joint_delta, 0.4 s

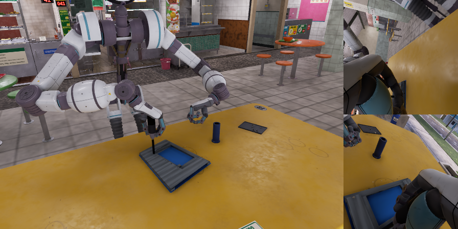R joints 62 43 -62 119 53 -64 11, 567 -26 902, -3 -1 -100, 57 82 -3, 24, tips 20 30 152, 34 72 153, 9 76 154. L joints 5 53 -5 111 110 -68 -133, 470 274 832, 51 -49 -70, 57 80 -15, 0, tips 25 -50 132, 28 -66 135, 9 -55 81. Torso joints 517. Base. Camera 1529 -368 1458, -83 38 -42, 43 90 -3

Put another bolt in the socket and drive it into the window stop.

R494501498495500509496485t505531491i498488496m499484493 L489454487500470494344500t500498499i500501500m500500500 B500500500
